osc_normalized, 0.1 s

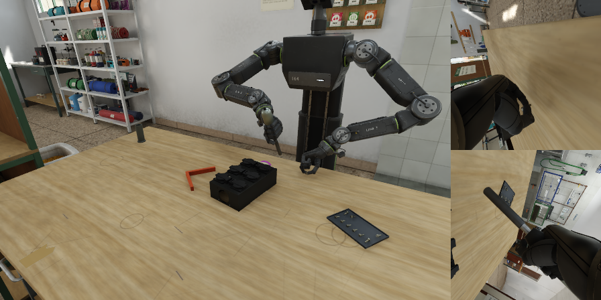R 594 40 219, 88 7 -46, -9 100 -3, 0, tips 31 55 85, 16 28 63, 5 26 63, -7 22 60, -18 22 59. L 406 124 22, 73 6 -68, 8 98 17, 0, tips 15 -34 90, 16 -45 91, 6 -37 56, -8 -35 51, -18 -34 45. Base. Camera 1338 426 577, -72 -55 -42, -59 81 -5

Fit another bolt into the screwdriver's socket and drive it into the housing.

[-0.043, 0.051, -0.054, 0.009, 0.039, 0.033, 1.00, 0.000, 0.000, 0.000, 0.000, 0.000, 0.000, 0.000, 0.000, 0.000, 0.000, 0.000, 0.000, 0.000, 0.000, 0.000, 0.005, -0.032, -0.008, -0.071, -0.066, 0.028, 1.00, 0.000, 0.000, 0.000, 0.000, 0.000, 0.000, 0.000, 0.000, 0.000, 0.000, 0.000, 0.000, 0.000, 0.000, 0.000, 0.000, 0.000, 0.000]
